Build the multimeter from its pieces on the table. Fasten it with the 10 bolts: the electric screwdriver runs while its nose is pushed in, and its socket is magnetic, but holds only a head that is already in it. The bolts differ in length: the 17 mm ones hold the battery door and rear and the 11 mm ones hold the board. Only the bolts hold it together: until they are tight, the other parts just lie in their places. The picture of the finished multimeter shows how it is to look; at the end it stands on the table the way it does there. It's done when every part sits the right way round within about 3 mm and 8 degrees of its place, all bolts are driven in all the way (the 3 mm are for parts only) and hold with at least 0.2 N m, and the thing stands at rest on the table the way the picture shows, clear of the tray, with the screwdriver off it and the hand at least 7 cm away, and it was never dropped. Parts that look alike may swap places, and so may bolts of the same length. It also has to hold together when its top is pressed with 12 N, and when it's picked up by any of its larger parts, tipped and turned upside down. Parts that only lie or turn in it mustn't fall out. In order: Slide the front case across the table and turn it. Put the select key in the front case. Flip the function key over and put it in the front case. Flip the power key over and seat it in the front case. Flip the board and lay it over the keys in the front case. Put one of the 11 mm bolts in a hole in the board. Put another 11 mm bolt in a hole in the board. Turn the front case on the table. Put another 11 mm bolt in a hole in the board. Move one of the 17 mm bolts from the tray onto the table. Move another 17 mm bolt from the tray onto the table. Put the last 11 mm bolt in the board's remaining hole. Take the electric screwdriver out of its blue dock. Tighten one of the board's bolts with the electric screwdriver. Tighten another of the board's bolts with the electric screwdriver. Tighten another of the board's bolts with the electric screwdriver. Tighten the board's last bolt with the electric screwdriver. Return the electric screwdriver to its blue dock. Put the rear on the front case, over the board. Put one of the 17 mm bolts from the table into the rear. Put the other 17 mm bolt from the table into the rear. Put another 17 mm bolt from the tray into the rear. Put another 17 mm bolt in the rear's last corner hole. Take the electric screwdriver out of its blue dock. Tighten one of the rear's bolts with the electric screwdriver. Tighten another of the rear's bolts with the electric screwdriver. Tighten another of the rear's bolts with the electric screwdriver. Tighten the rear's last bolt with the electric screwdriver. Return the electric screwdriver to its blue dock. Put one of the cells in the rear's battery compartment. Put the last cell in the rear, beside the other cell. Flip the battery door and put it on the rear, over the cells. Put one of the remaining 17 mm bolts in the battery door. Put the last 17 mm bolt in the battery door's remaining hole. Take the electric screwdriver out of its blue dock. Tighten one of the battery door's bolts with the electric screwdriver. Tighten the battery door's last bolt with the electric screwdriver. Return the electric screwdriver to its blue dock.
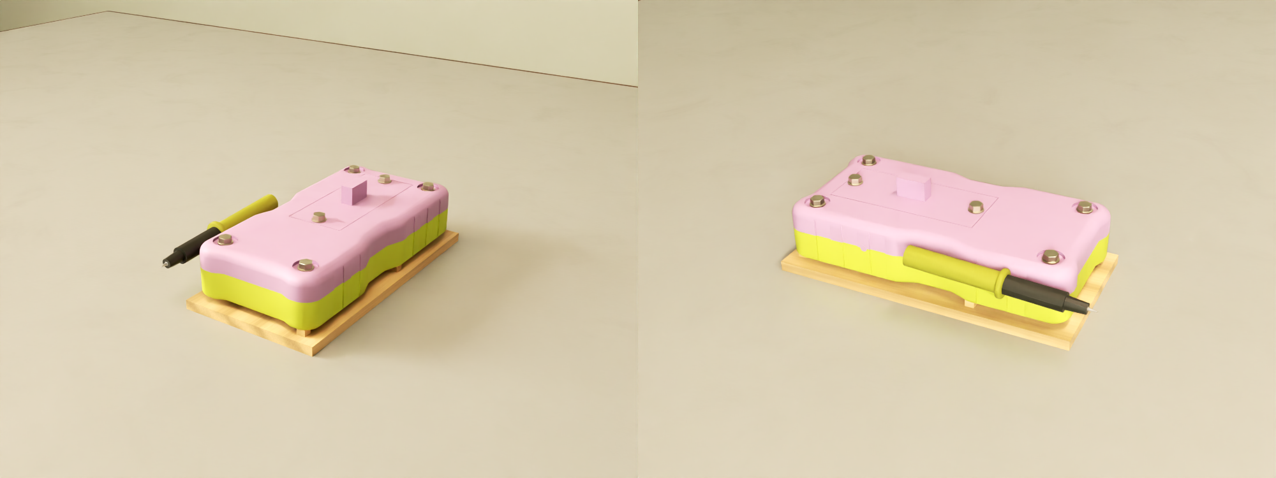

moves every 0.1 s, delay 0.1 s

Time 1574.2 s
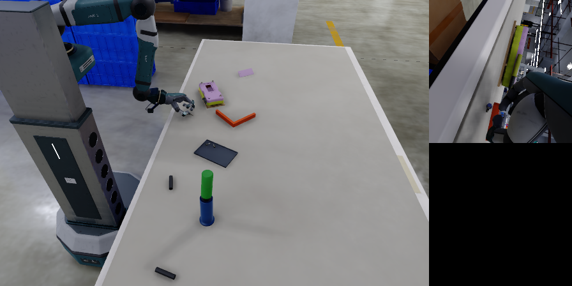C541 R475692525574549453559489580002t518534605i518559606m506544572e436577527

R498510503492496492500
R499510502496498495500
hold
hold
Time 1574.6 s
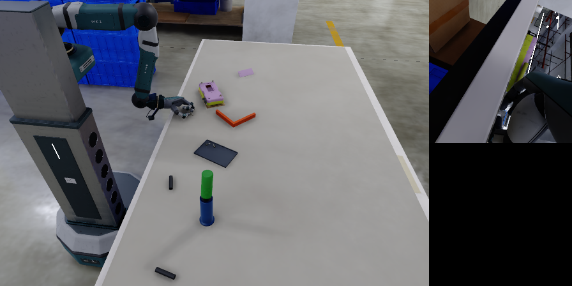C541 R474695526580536452554491584007t518532606i518562608m506544574e436588528

R500500500
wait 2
R500502500
R500504500
R500504500
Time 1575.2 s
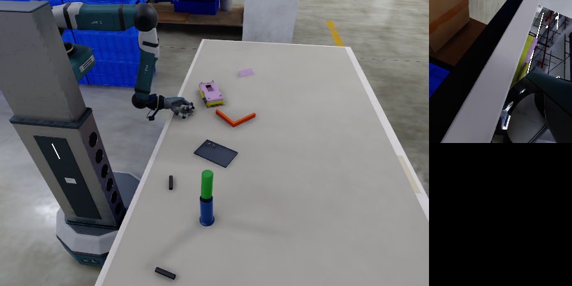C541 R474695526580536452554491584007t518532606i518562608m506544574e436589528

hold
hold
Rt502500501
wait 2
Rt502504501i500495500
hold
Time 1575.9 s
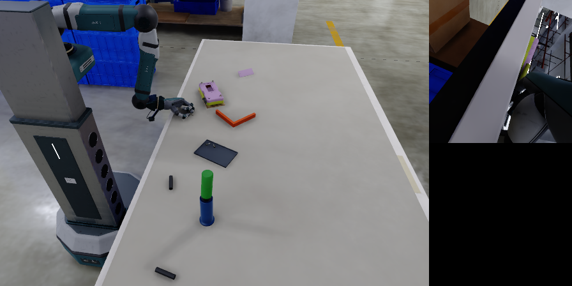C541 R474696526580536452554491584006t516532606i518562608m506544574e436589528

Ri501494500
Rt502503500i501494500
Ri501494500
Rt501498500i500499499
